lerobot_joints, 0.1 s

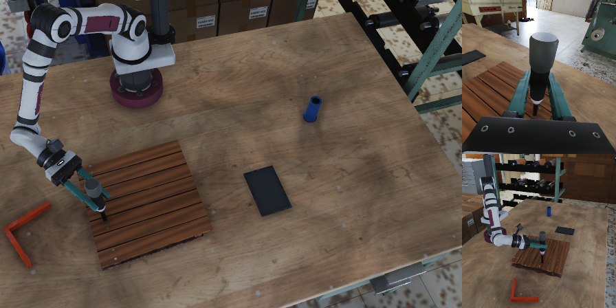R joints 49 48 100 61 85 9, 464 -183 174, 78 54 -30, 57 -82 0, 29. Camera 1003 -117 1210, -47 24 -85, 32 94 8
{"j1.pos": 49.0, "j2.pos": 47.9, "j3.pos": 100.2, "j4.pos": 60.7, "j5.pos": 85.2, "j6.pos": 9.0, "grip.pos": 37}

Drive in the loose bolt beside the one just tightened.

{"j1.pos": 49.2, "j2.pos": 46.8, "j3.pos": 100.5, "j4.pos": 60.2, "j5.pos": 85.5, "j6.pos": 9.6, "grip.pos": 0}
